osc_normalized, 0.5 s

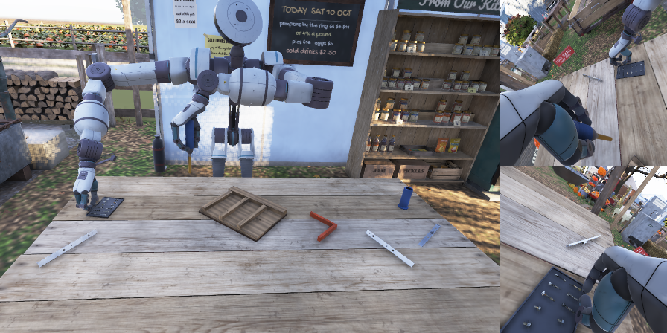R 609 -626 21, 5 5 -100, 99 -14 4, 0, tips 24 45 133, 27 72 135, 9 54 93. L 629 -203 322, 9 16 -98, -51 86 9, 21, tips 21 -30 153, 34 -74 154, 10 -71 155. Base. Camera 1712 -74 750, -90 10 -43, 8 100 5

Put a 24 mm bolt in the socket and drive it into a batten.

[0.017, 0.095, -0.085, -0.012, -0.003, 0.149, 1.00, 0.000, 0.000, 0.000, 0.000, 0.000, 0.000, 0.000, 0.000, 0.000, 0.000, 0.000, 0.000, 0.000, 0.000, 0.000, 0.89, 0.000, 0.000, 0.000, 0.000, 0.000, 0.000, 0.000, 0.000, 0.000, 0.000, 0.000, 0.000]
